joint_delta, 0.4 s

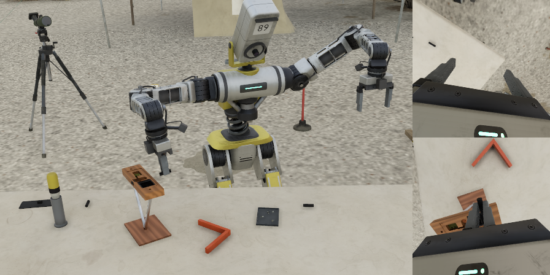R joints 104 62 -95 64 -80 100 -93, 485 -459 252, -1 12 -99, 99 11 0, 10. L joints -20 127 27 97 124 -88 21, 404 367 333, 0 0 -100, 0 100 0, 110. Torso joints 380. Base. Camera 1861 -698 922, -89 25 -38, 28 96 -4

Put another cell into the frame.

R486547501454481507358498 L500500500500500500500500 B500500500
